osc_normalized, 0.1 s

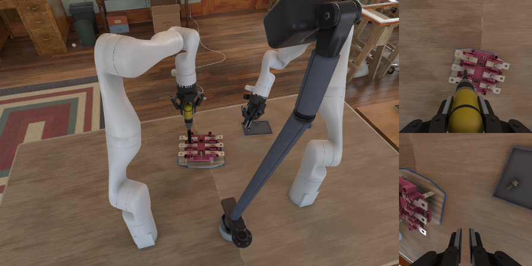R 437 -227 122, -25 40 -88, 5 -90 -42, 11. L 409 71 286, 0 0 -100, 0 -100 0, 35. Camera -408 223 989, 68 -17 -71, -25 -97 -1

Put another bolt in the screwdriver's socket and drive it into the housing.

[0.022, -0.022, -0.013, -0.075, 0.035, -0.111, 0.74, 0.000, 0.000, 0.000, 0.000, 0.000, 0.000, 1.00]
